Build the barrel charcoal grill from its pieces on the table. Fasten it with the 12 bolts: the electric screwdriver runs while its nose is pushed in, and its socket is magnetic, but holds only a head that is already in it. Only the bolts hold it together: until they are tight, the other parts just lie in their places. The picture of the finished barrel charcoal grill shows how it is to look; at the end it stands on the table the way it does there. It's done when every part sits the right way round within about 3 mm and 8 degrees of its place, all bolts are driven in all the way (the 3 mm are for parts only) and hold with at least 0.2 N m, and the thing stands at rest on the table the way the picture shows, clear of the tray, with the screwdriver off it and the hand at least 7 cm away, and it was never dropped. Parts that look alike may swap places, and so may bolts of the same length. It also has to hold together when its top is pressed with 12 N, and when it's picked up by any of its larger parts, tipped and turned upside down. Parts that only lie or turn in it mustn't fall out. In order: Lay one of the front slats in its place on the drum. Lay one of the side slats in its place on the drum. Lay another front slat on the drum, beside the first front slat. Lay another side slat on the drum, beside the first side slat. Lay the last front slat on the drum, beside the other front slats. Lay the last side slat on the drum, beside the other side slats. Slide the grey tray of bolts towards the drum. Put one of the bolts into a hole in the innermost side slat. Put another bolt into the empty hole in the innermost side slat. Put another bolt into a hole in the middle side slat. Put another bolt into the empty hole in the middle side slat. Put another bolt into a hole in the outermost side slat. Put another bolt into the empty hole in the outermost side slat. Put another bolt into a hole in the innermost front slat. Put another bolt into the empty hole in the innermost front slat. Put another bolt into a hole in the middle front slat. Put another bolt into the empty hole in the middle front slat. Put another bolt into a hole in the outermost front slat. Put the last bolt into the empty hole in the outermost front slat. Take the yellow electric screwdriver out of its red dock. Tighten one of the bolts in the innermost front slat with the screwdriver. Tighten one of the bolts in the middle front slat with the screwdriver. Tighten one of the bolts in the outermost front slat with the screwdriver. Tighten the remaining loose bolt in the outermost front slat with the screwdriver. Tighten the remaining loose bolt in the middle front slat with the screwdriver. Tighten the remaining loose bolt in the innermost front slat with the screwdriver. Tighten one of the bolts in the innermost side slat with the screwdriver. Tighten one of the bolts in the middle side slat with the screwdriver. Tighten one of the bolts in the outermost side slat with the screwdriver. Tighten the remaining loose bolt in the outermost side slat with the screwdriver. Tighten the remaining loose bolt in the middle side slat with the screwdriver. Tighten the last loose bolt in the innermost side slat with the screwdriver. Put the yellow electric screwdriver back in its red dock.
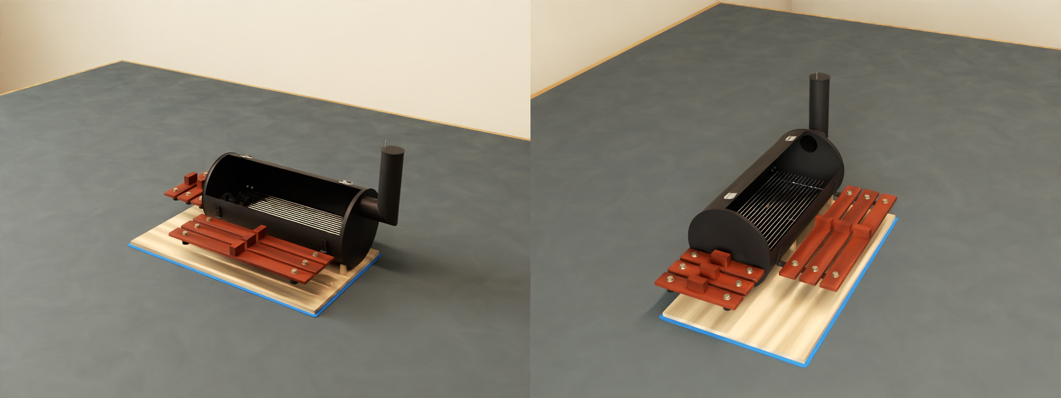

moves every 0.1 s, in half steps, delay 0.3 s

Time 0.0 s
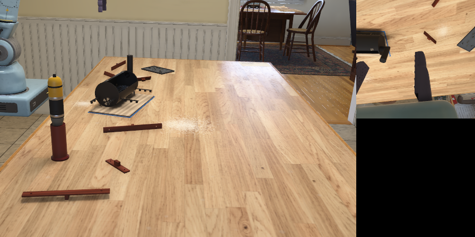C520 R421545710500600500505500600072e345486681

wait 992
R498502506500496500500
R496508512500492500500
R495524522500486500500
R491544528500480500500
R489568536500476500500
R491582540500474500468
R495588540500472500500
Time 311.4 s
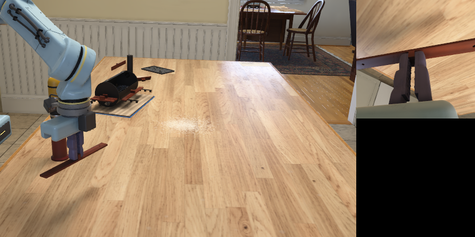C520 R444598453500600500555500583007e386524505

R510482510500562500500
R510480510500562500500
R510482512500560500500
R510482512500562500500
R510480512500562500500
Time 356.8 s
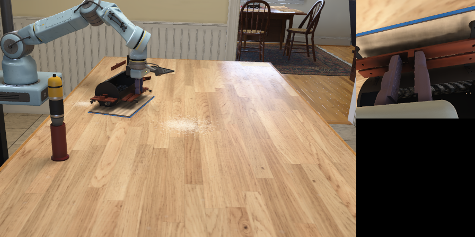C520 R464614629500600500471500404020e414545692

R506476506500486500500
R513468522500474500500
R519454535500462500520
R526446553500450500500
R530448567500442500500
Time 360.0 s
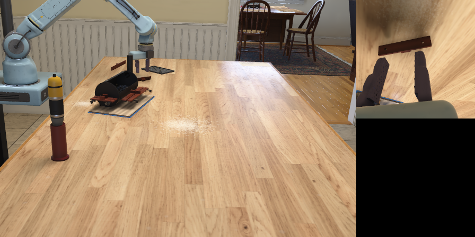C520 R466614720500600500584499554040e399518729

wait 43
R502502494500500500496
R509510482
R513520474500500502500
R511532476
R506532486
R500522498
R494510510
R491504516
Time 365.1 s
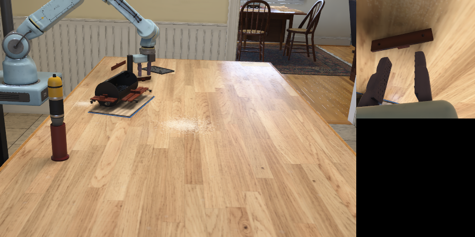C520 R469618716500600500584500554036e402522726

R491502516
R490498514
R491492516
R489480516
R489470516
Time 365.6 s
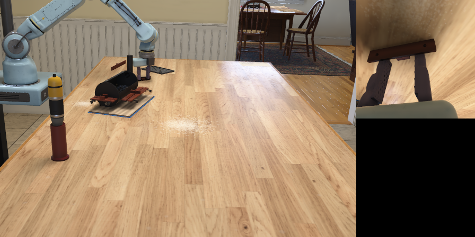C520 R467622718500600500584500554036e402522728

R487468518
R487476520
R492490512
hold
R500500500
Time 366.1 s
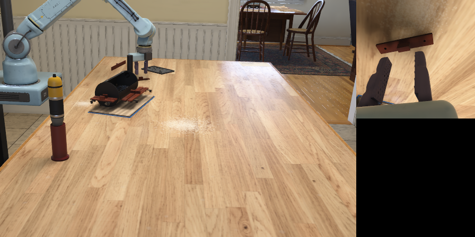C520 R464616723500600500584500554036e398518730

hold
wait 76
R500508498
R500530492
R498548486
R498544488
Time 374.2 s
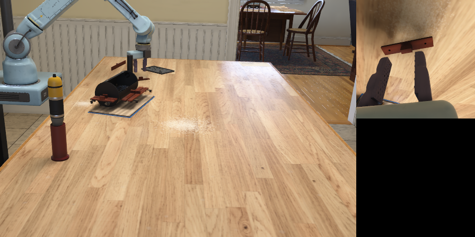C520 R463615724500600500584500554036e397517731

R498522494500500498500
hold
hold
hold
hold
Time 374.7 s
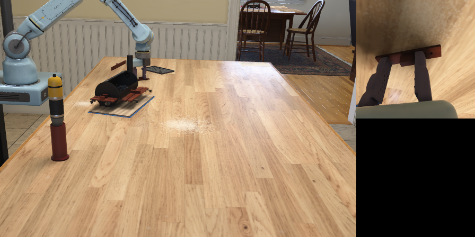C520 R463624722500600500584500554036e400521730

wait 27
R500500500500500500480
hold
hold
hold
hold
hold
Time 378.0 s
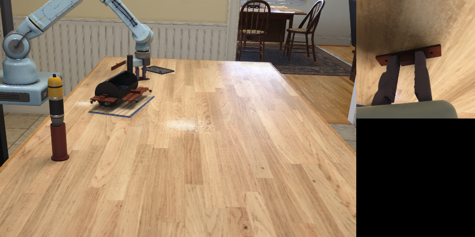C520 R463623722500600500584500554018e400520730

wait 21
R500498500
R500490500
R500480498
R498476496500494500500
R496474492500488500500
R489462482500480500500
R479446471500472500500
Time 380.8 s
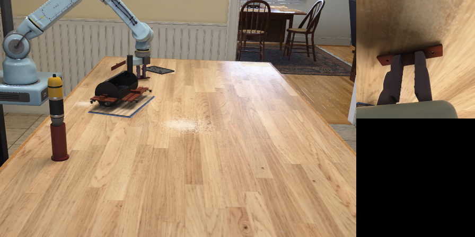C520 R463621722501600500584499554017e399519730

R469434457500466502500
R462430447500460502500
R460434437500458500500
R460440429500458500500
R459448425500458500500
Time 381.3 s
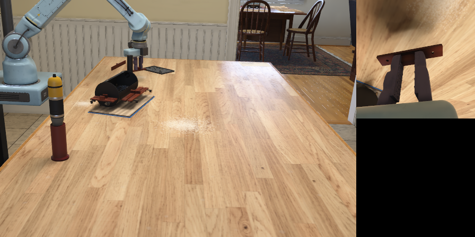C520 R458609715500600500571500571017e392511723

R459454423500458500500
R459458419500458500500
R461462415500456502500
R463468413500456502500
R465472409500458500500
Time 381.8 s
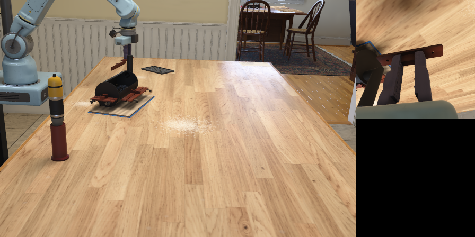C520 R447593696501600500537499593017e378500711

R467478407498458500500
R469484407498458500500
R473488407500458500500
R477490403500458500500
R481496403500458500500
